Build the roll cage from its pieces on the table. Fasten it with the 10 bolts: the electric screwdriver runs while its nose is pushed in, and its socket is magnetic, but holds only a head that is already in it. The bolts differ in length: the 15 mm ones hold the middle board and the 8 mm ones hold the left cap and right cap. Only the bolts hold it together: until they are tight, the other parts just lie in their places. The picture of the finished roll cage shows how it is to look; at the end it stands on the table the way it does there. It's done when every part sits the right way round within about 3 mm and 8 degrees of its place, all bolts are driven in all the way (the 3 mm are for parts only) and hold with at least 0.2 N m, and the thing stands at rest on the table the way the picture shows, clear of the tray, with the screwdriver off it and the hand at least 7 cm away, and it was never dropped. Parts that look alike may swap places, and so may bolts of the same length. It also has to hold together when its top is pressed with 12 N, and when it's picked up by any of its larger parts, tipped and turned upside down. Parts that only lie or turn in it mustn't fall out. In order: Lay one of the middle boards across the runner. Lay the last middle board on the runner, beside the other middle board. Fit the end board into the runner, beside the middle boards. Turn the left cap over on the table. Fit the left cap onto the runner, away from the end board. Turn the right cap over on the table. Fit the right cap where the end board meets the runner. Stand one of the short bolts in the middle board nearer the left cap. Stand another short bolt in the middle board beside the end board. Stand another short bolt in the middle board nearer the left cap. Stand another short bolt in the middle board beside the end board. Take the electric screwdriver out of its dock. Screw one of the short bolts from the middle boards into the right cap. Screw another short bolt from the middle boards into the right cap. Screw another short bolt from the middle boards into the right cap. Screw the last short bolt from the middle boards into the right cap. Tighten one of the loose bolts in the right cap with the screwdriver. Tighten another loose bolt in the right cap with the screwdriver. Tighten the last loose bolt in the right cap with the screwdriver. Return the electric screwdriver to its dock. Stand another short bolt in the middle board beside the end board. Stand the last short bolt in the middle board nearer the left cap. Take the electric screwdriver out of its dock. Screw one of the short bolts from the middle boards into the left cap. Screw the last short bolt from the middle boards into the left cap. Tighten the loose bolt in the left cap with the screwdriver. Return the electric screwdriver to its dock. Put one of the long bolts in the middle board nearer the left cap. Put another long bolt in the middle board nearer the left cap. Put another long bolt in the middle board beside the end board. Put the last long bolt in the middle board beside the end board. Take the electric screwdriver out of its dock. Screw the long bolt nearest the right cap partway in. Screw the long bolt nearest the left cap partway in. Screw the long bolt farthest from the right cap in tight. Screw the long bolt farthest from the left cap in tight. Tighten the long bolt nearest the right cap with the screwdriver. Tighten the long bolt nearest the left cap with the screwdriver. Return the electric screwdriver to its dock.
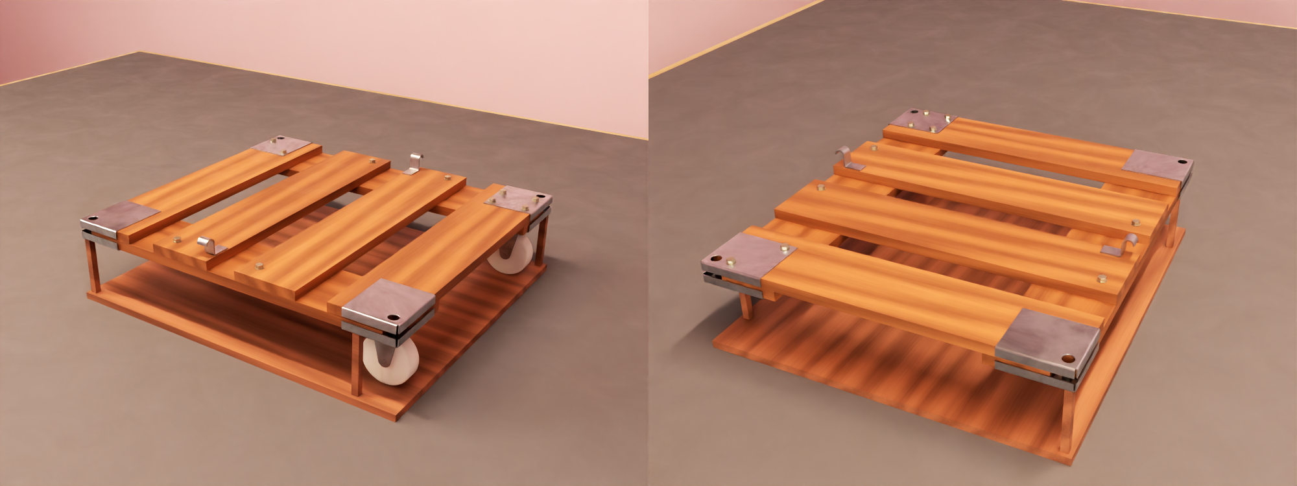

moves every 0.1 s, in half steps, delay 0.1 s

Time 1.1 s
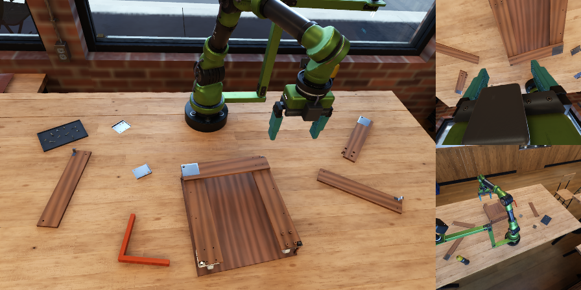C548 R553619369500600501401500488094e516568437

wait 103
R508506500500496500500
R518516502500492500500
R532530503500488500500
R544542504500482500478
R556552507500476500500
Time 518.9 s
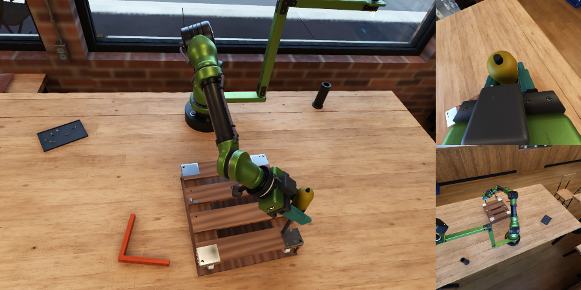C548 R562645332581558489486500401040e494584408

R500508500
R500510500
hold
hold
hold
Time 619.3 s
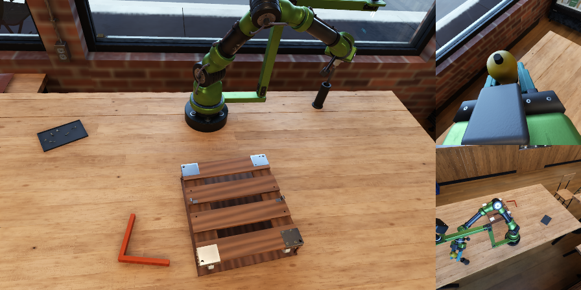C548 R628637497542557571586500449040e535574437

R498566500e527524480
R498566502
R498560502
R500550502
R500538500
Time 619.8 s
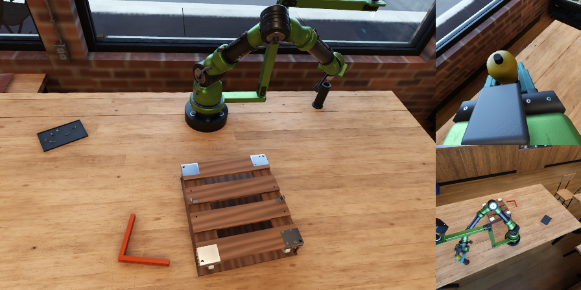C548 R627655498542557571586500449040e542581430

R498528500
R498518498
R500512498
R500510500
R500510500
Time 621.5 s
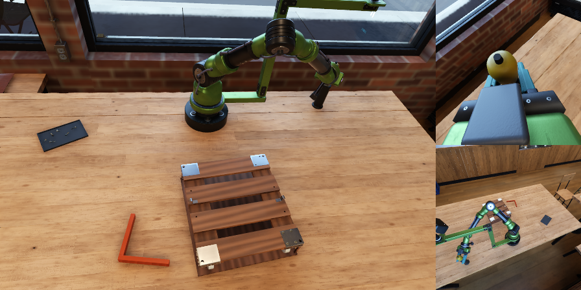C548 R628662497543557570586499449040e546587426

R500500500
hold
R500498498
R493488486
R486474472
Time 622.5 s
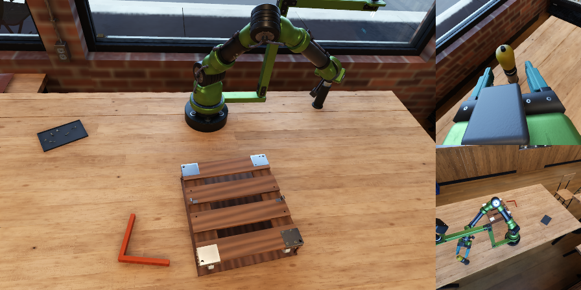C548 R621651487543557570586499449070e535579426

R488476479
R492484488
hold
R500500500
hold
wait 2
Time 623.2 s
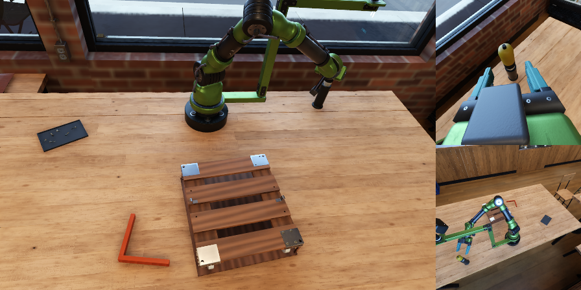C548 R619647484542557571586499449070e529576427

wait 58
R498498498
R496492489498504502500
R493488478497508503500
R488486464495514503500
R480490452493518505500
R475498441492524506500e453470543
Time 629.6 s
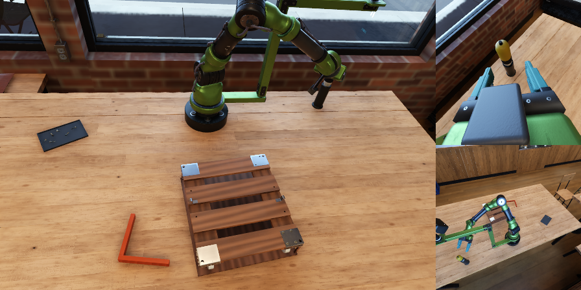C548 R617645478547560565582499442070e525573430

R470506434492526506500
R465512430492526508500
R461514429492526508500
R457514429492528508500
R452514430494528509460
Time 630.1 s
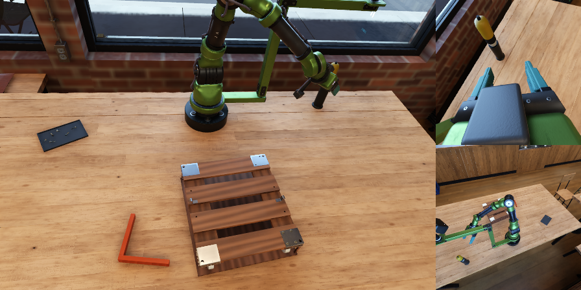C548 R608647459556567548565500424070e513566442

R449516429493526511460
R445516428493526511460
R442516429493528511500
R440514431493528511460
R436514432495526511500
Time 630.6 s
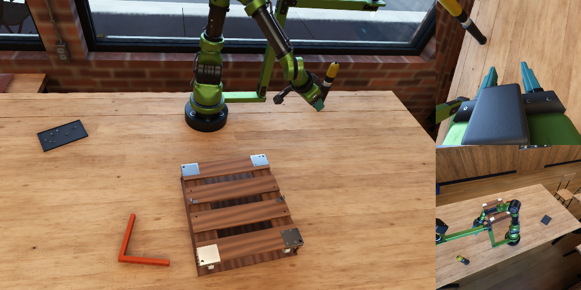C548 R593651440560575528543500410046e508563460

R432514431495526511500
R429514433497528512500
R424514436497528512500
R422514437497528512500
R419516440497526512500
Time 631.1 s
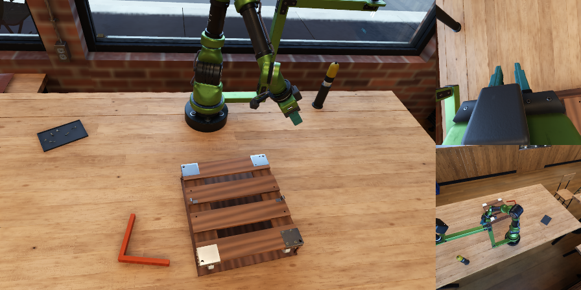C548 R574655422557581511519500402028e509563470

R416514444499526512500
R414512447499528512500
R413512449499528512500
R411514451499528512500
R408514452501528513500
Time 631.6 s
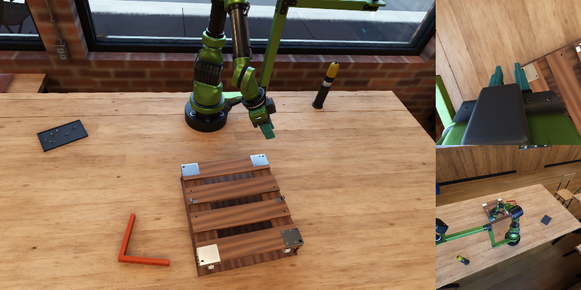C548 R551658407549587497493500400028e510563472

R405516456501526513500
R403516457501526513500
R401516459503528513500
R399512458504528511500
R398510462504528511500
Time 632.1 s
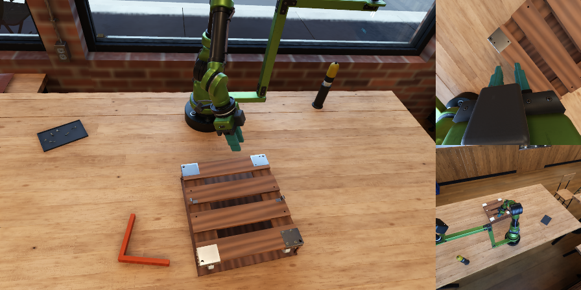C548 R525662395538592488468500405028e508563466

R397510466506528512500
R396512470506528512500
R397512476506528512500
R395512482506526512500
R393514484506526512500
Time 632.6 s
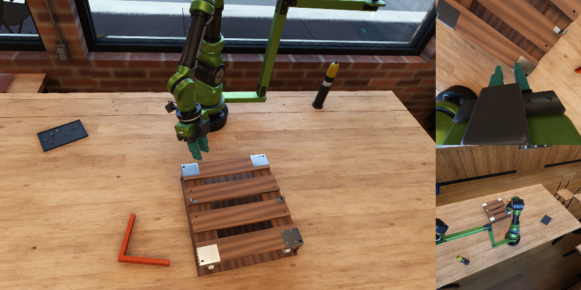C548 R497665388525595484445501417028e502563457

R392514488506528510500
R391512492506528510500
R391512493508528510500e455510471
R392514498508528508500
R391514502508528508500
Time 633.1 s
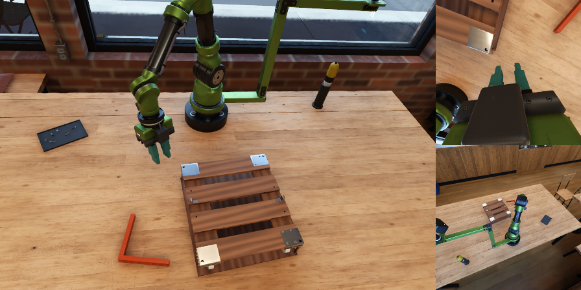C548 R467669385513598486425500434028e492564448

R392514506508526508500e463516463
R393514508509526506500
R396514513511528507500
R396512517511528507500
R397512521509528506500
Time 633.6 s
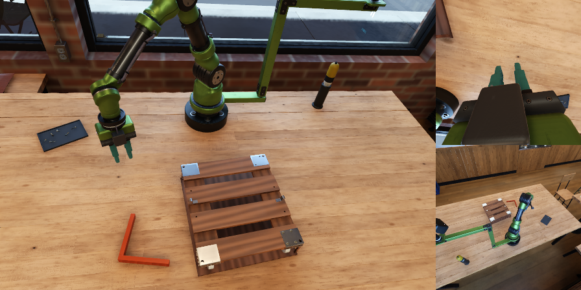C548 R438672387505600493411501455028e480569439

R400512524509528506500e464528467
R402512527511526505500
R405510530511526505500
R406510534512528503500
R410510537510528502500e460542468
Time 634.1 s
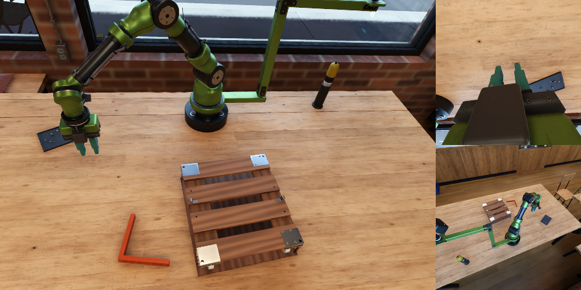C548 R411675395500600502402501480028e469577431

R411510541510526502500
R413508542512526503500e458550470
R414510544512528501500e454560469
R419514541510528500500e453568473
R419518547510528500500e449576480
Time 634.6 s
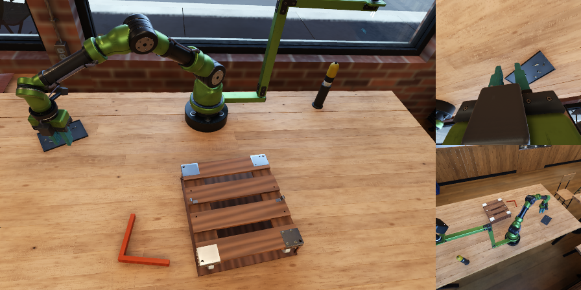C548 R388678406502599513400501506028e457591423

R425520551512526501500e446584484
R431528550510524500500e446592494
R441534544508522500500e448594504
R454538539506518499500e454586512
R467534527504514499500
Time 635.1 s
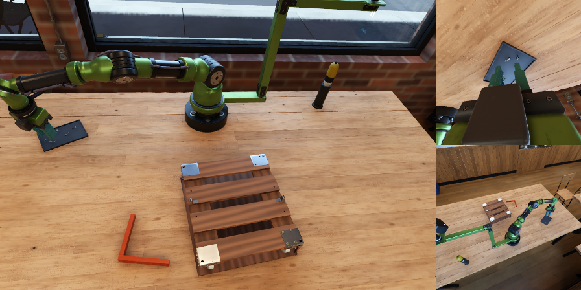C548 R369685418507597521404501529028e442614420

R480524514e481544510
R493514505502502500500
hold
hold
hold
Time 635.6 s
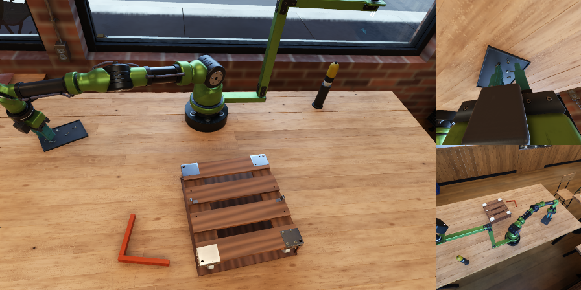C548 R366690421508597523406500533028e437625422

hold
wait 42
R498500500500500500482
hold
R500502502
R500504502
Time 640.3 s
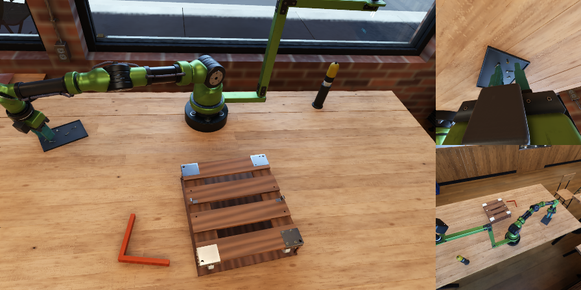C548 R366690421508597523406500533027e437625423

R500508500
R498510500
R500508500
R500506500
R500508500500502500500
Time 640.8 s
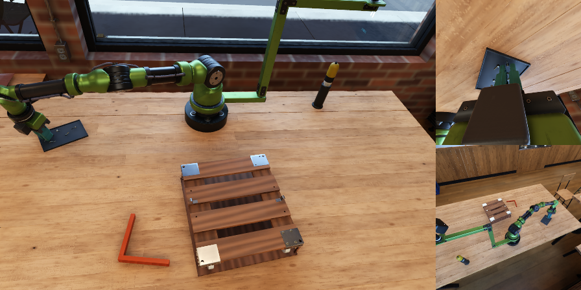C548 R366692421508597523406500533009e437626423

hold
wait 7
R500500500500500500491
hold
hold
hold
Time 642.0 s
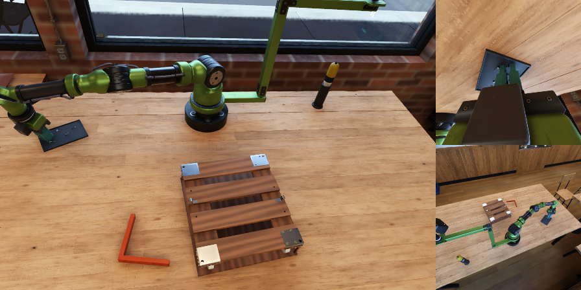C548 R365693421508597523406500534007e437627423

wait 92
R502490498500498500500
R506476493502496500500
R515456479504490499500
R528438467509486498500
R541430456511480496500
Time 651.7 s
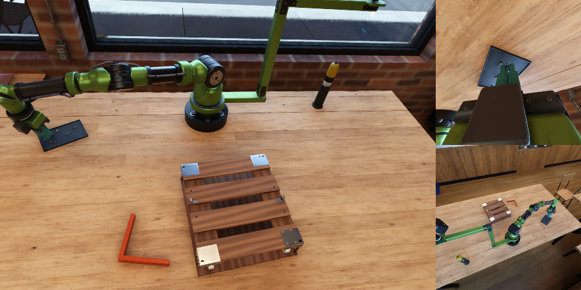C548 R367688419508597524405500530006e439624421

R551426448513476497500
R560434444515474497500
R566446445515472497500
R566464445517472498500
R566480443517472498500e573484451
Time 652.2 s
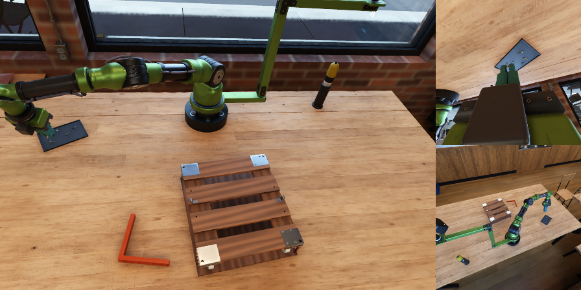C548 R381670406502593537400500508006e454611409

R568490444516472500500
R568492446516472500500
R568492446516472502500
R570494446516470502500
R573494449516470504500
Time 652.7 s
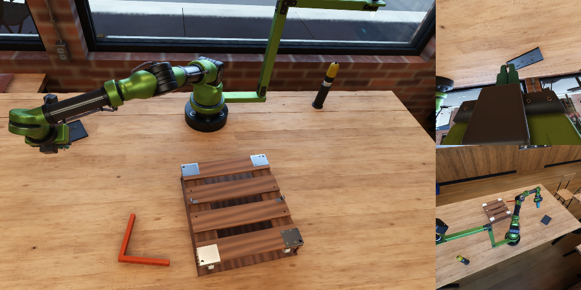C548 R400666391491586550402500481006e474607398

R577494452515472506500
R578492454515472506500
R578490454513472505500
R581492453513472505500e582500492
R581496453515472507500
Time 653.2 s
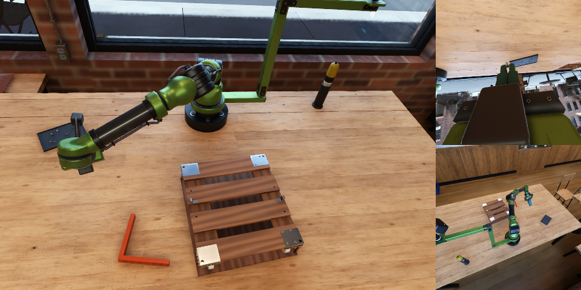C548 R420664378472578556411500455006e496603394

R582496457514472509500
R581494459512472509500
R585494460512472509500
R587494462512472509500
R588492465510472510500
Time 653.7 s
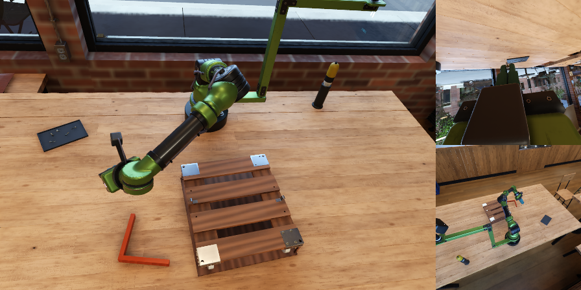C548 R442663366450568554426500433006e517604395

R588492467509472512500e573510521
R587492469509472512500
R588490473509472512500
R588490473509472512500
R586494473509472514500
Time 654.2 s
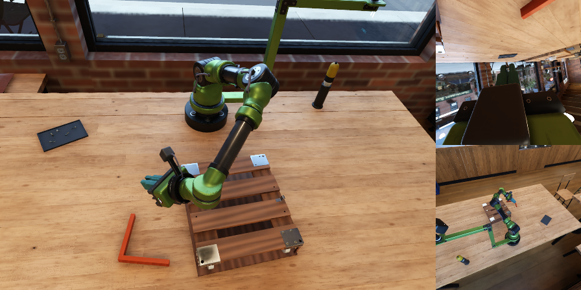C548 R466660357430556544447500415006e536605401

R588494475507472514500
R591494480505472513500e559518536
R590494482505472513500
R588494483505472515500
R589492486503472515500
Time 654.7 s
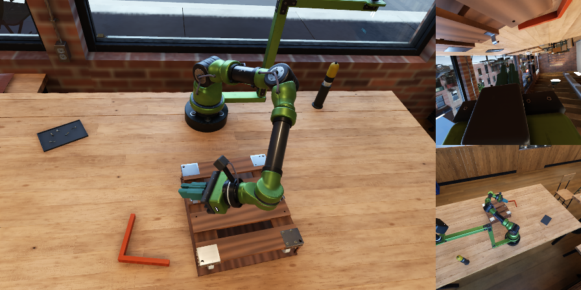C548 R491658351414544526471500404006e551609410

R593492486503470515500
R593492486503470515500
R591494488502472517500
R590494492500472516500
R589494496498472516500
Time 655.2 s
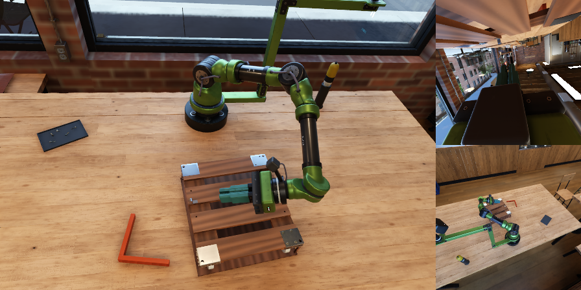C548 R515656347405530502498501400006e563614420

R589492498499472514500e520500531
R586492499499472514500e507488522
R586500501496472516500e507492516
R585516505494472515500e509504512
R579530506494472515500e510516509
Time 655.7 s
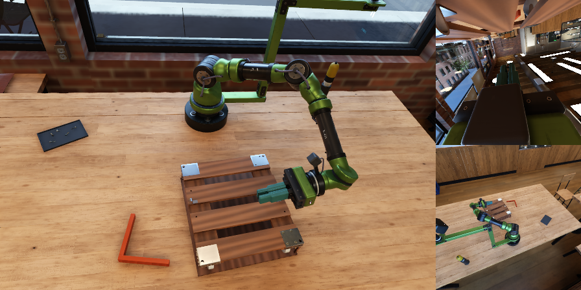C548 R539655347404516476525501403006e568615428

R573542504495474513500e511526505
R561544504496478509500e510530500
R547542502496484507500e507530497
R528532502499490506500
R512520503e499512494
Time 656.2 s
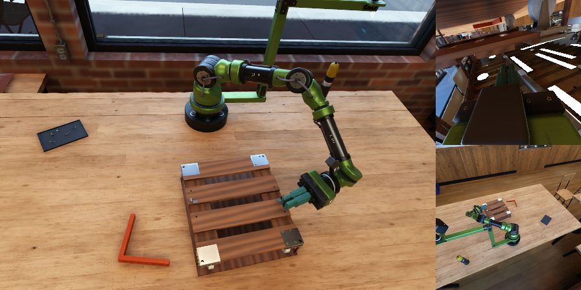C548 R557665348411504455545500411006e571622429

R504510501500498500500
hold
hold
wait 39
R500502500
R502506500e497502493
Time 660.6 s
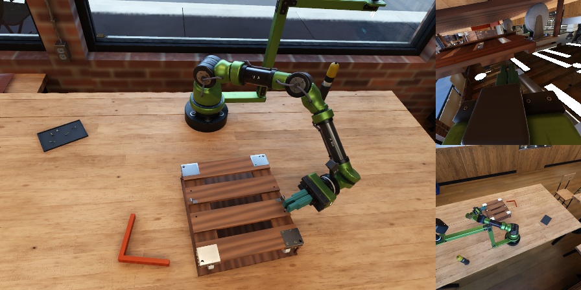C548 R559668349412503453547501412006e571623428

R502508500
R500508500e494500490
R498508500
R500506498
R500506500e496500491
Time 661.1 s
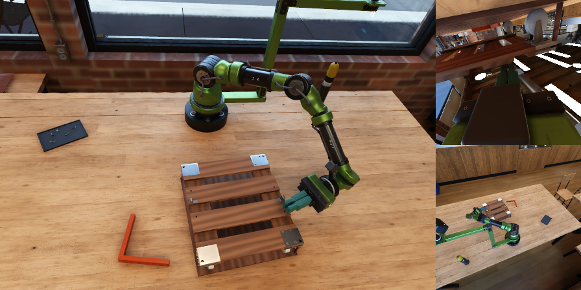C548 R559669349412503453547500412006e570624426

R500504502
R500504500
R500504500
hold
hold
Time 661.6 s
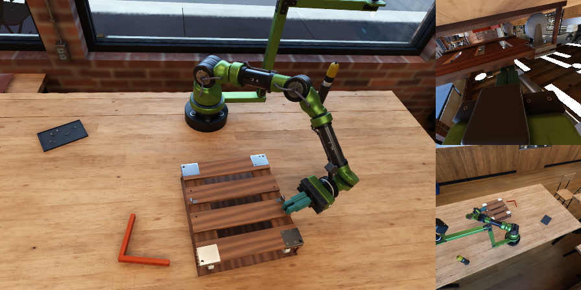C548 R559671349412503453547501412006e569624425

R500502500
hold
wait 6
R500502500
hold
hold
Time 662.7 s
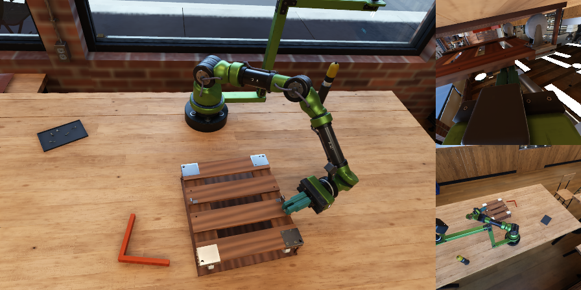C548 R559671349412503453547501412006e569625425

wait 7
R500500502
hold
hold
R500502500500500500515
R500502500500500500508
hold
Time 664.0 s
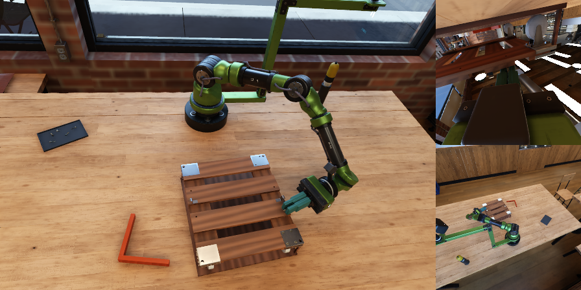C548 R559672349412503453547500412006e569625425

hold
hold
hold
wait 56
R498490500500502498500
R494476499501504496500
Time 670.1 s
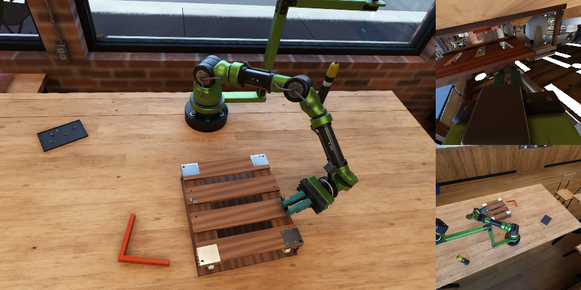C548 R559672349412503453547500412014e569625425

R483462494504510491500
R472450489508518483500
R460446485510528476500
R451452483511534468500
R445468481510538465500
